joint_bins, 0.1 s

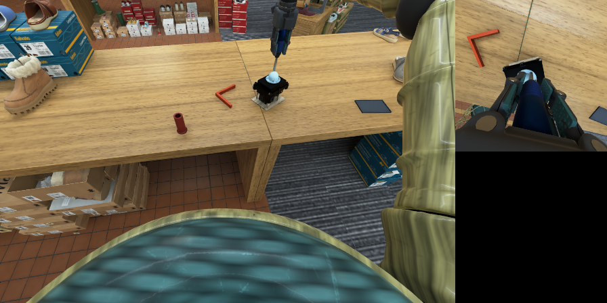R joints 113 16 49 52 -52 -80 13, 991 -173 252, 0 -1 -100, 20 -98 0, 31. Torso joints 577. Base. Camera 124 3 656, 59 3 -81, 6 -100 0

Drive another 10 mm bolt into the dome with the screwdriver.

128 128 128 128 128 128 128 0 128 128 128 128
